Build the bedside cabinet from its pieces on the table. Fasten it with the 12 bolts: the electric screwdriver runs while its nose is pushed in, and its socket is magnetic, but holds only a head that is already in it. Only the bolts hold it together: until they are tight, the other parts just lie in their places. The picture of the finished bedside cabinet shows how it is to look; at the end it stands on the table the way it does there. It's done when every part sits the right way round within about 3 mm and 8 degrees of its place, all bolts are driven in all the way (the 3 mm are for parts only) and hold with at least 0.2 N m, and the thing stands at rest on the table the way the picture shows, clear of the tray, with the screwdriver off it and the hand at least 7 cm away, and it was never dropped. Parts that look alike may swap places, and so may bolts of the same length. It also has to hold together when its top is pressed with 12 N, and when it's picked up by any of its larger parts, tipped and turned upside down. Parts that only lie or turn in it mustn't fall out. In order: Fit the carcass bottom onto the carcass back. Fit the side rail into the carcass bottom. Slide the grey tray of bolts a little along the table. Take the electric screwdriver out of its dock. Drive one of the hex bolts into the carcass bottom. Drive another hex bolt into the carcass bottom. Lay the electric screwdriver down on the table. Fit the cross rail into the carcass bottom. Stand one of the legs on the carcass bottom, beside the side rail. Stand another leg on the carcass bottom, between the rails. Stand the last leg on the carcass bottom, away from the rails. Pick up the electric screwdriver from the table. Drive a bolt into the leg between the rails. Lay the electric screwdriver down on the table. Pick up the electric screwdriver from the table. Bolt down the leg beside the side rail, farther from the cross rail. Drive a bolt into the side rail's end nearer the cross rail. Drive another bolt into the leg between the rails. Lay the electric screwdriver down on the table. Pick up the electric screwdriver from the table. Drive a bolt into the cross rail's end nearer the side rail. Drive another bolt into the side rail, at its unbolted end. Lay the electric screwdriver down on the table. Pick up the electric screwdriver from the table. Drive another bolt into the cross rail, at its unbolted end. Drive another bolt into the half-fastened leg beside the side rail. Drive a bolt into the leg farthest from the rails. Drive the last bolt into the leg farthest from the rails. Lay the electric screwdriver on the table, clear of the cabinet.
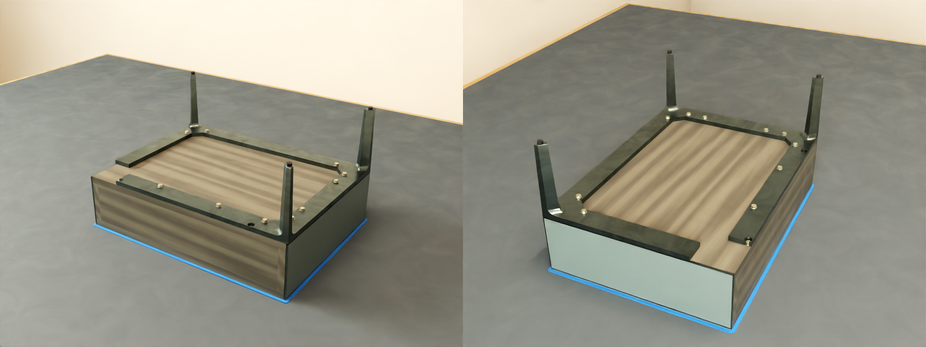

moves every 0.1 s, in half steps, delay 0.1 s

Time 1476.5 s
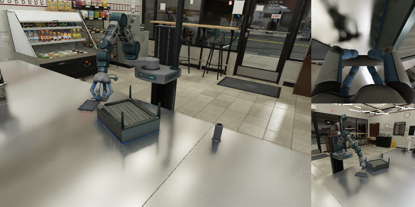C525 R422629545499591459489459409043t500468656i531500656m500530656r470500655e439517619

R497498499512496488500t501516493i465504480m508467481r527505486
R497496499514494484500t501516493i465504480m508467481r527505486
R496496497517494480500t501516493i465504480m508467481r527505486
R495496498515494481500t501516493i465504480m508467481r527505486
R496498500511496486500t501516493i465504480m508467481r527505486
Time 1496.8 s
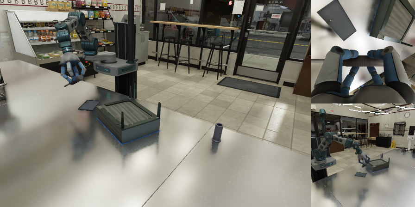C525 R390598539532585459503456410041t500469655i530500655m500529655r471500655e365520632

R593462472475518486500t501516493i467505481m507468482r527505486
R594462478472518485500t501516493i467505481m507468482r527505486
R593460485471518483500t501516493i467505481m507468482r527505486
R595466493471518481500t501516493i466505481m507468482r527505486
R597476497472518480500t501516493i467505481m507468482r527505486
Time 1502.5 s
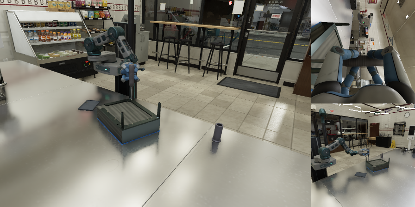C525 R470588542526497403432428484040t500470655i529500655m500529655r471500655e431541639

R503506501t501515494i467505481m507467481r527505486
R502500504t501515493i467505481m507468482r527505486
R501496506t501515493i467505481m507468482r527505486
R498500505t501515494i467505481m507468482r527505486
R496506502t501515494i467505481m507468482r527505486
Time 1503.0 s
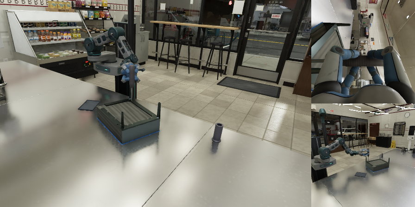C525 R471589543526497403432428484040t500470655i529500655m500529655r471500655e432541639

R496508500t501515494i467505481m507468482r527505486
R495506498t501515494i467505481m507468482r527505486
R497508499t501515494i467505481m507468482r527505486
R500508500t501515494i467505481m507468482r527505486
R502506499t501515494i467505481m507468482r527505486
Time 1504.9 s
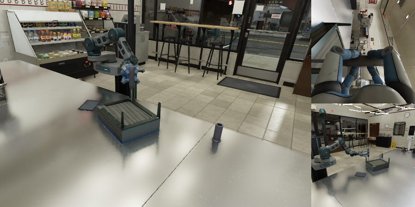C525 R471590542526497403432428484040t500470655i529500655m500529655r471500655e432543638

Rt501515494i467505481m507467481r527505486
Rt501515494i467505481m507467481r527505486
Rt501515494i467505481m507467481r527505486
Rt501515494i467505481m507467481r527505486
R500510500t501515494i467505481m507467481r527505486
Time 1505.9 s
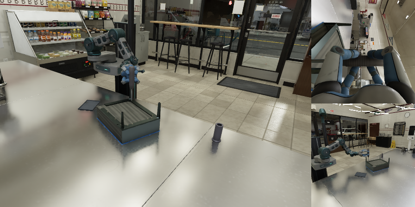C525 R471591542526497403432428484040t500470655i529500655m500529655r471500655e433544638

Rt501515494i467505481m507467481r527505486
Rt501515494i467505481m507467481r527505486
Rt501515494i467505481m507467481r527505486
R500510500t501515494i467505481m507467481r527505486
Rt501515494i467505481m507467481r527505486
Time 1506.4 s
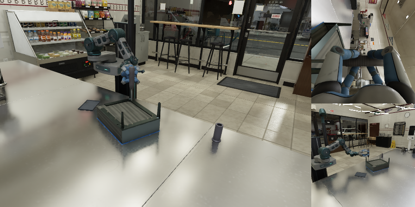C525 R471591542526497404432428484040t500470655i529500655m500529655r471500655e433544638

Rt501515494i467505481m507467481r527505486
Rt501515494i467505481m507467481r527505486
Rt501515494i467505481m507467481r527505486
Rt501515494i467505481m507467481r527505486
R498510501t501515494i467505481m507467481r527505486
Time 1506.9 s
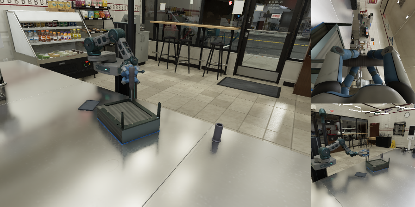C525 R471591542526497403432428484040t500470655i529500655m500529655r471500655e433544638

Rt501515494i467505481m507467481r527505486
Rt501515494i467505481m507467481r527505486
Rt501515494i467505481m507467481r527505486
Rt501515494i467505481m507467481r527505486
R500510500t501515494i467505481m507467481r527505486
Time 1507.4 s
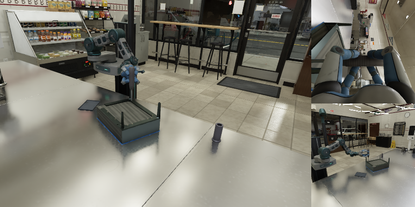C525 R471592542526497404432428484040t500470655i529500655m500529655r471500655e433544638

Rt501515494i467505481m507467481r527505486
Rt501515494i467505481m507467481r527505486
Rt501515494i467505481m507467481r527505486
Rt501515494i467505481m507467481r527505486
R500510500t501515494i467505481m507467481r527505486
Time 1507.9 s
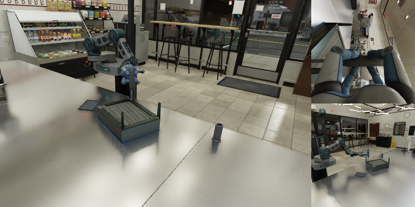C525 R471592542526497403432428484040t500470655i529500655m500529655r471500655e433544638

Rt501515494i467505481m507467481r527505486
Rt501515494i467505481m507467481r527505486
Rt501515494i467505481m507467481r527505486
Rt501515494i467505481m507467481r527505486
R500510500t501515494i467505481m507467481r527505486
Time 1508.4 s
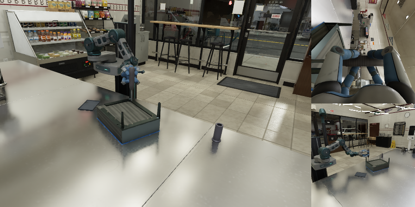C525 R471592542526497403432428484040t500470655i529500655m500529655r471500655e433545638

Rt501515494i467505481m507467481r527505486
Rt501514494i467505481m507468481r528505485
Rt501514494i467505481m507467481r527505485
Rt501515494i467505481m507468481r527505485
R500510500t501515494i467505481m507468481r527505485
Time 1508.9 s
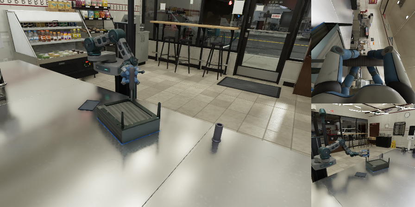C525 R471592542526497404432428484040t500470655i529500655m500529655r471500655e433545638

Rt501514494i467505481m507468481r527505485
Rt501514494i467505481m507468482r527505486
Rt501515494i467505481m507468482r527505486
Rt501515494i467505481m507468481r527505485
Rt501514494i467505481m507468481r527505485
Rt501514494i467505481m507468481r527505485
Rt501514494i467505481m507468481r527505485
Rt501514494i467505481m507468481r527505485
Rt501514494i467505481m507468481r527505485
Rt501514494i467505481m507468481r527505485e452530524
Rt501514494i467505481m507468481r527505485
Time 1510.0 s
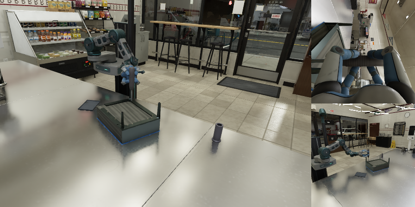C525 R471592542526497403432428484040t500470655i529500655m500529655r471500655e433545638

Rt501514495i467505481m506465479r527505486
Rt501515494i467505481m507468482r527505486
Rt501515494i467505481m507468482r527505486
Rt501514494i467505481m507467481r527505486
Rt501515494i467505481m507468482r527505486
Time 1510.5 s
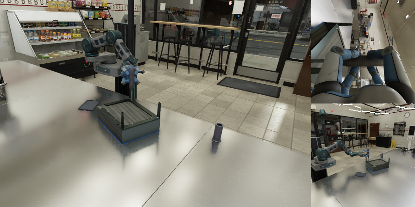C525 R470592542526497403432428484040t500470655i529500655m500529655r471500655e427548641

Rt501514494i467505481m507468482r527505486
Rt501514495i467505481m507468482r527505486
R500510500t501514494i467505481m507468481r527505486
Rt501515494i467505481m507468481r527505486
Rt501515494i467505481m507468482r527505486
Rt501515494i467505481m507468482r527505486
Rt501515494i467505481m507468482r527505486
Rt501515494i467505481m507468481r527505486
Rt501515494i467505481m507468481r527505486
Rt501515494i467505481m507468481r527505486
Rt501515494i467505481m507468481r527505486
Rt501514494i467505481m507468481r527505486
Rt501514494i467505481m507468481r527505486
Rt501515494i467505481m507468481r527505486
Rt501515494i467505481m507468481r527505486
Rt501515494i467505481m507468481r527505486
Rt501514494i467505481m507468481r527505486
Rt501514494i467505481m507468481r527505486
Rt501514494i467505481m507468481r527505486
Rt501515494i467505481m507468481r527505486
Rt501515494i467505481m507468481r527505486
R498508501t501514494i467505481m507468481r527505486
R498502501t501514494i467505481m507468481r527505486
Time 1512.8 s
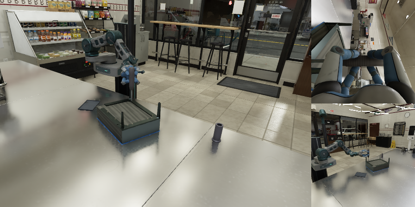C525 R471592542526497403432428484040t500470655i529500655m500529655r471500655e427548641

R500498500t501515494i467505481m507468481r527505486
R502492499t501515494i467505481m507468481r527505486
R500488500t501515494i467505481m507468481r527505486
R500480500t501515494i467505481m507468481r527505486
R500474500t501515494i467505481m507468482r527505486
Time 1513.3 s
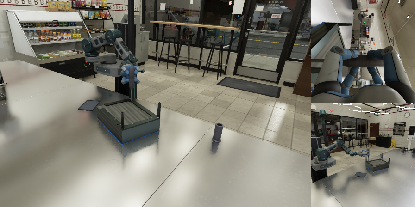C525 R470590542526498403432428484040t500470655i529500655m500529655r471500655e426546642

R500472500t501515494i467505481m507468482r527505486
R500468500t501515494i467505481m507468481r527505486
R500456504t501515494i467505481m507468481r527505486
R499448507t501515494i467505481m507468481r527505486
R499440503t501515494i467505481m507468482r527505486
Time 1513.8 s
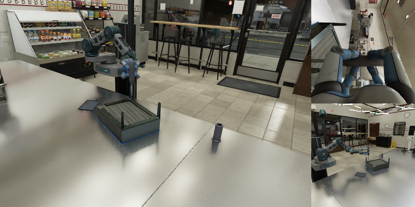C525 R471580543526498403432428484040t500470655i529500655m500529655r471500655e422538644

R499434498t501515494i467505481m507468482r527505486
R503438496t501515494i467505481m507468481r527505486
R504444498t501515494i467505481m507468481r527505486
R502458499t501515494i467505481m507468481r527505486
R498472501t501515494i467505481m507468482r527505486
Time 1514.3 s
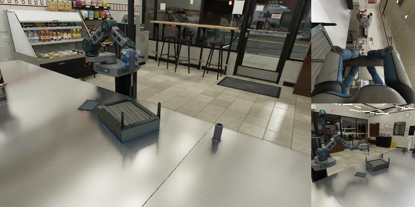C525 R471566542526498403432428484040t500470655i529500655m500529655r471500655e418530646

R496484502t501515494i467505481m507468482r527505486
Rt501515494i467505481m507468481r527505486
Rt501515494i467505481m507468481r527505486
R500498500t501515494i467504481m507468481r527505486
Rt501515494i467504481m507468482r527505486
Rt501515494i467504481m507468482r527505486
R496504496t501515494i467504481m507468481r527505486
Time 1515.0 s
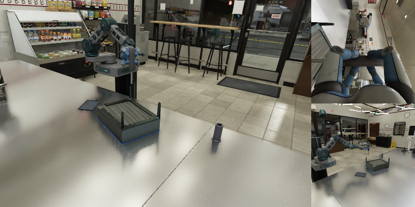C525 R471563542526498403432428484040t500470655i529500655m500529655r471500655e417528647

R488516486503502501500t501515494i467504481m507468481r527505486
R477532471508506503500t501515494i467504481m507468481r527505486
R468548462513506503500t501515494i467504481m507468482r527505486
R456562457518506505500t501515494i467504481m507468482r527505486e493502468
R445572456521504505500t501515494i467504481m507468481r527505486
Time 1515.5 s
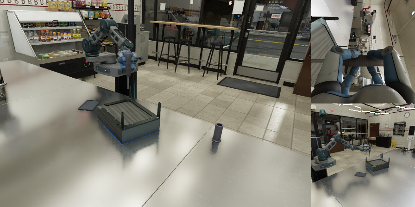C525 R465572536522505403433428481040t500470655i529500655m500529655r471500655e417530643

R440582460525498505500t501515494i467504481m507468481r527505486e474492461
R440588469529492508500t501515494i467504481m507468481r527505486
R448578481529486508500t501515494i467504481m507468482r527505486e453480468
R450566494529482508500t501515494i467504481m507468482r527505486
R459560503529478508500t501515494i467504481m507468481r527505486e443480475
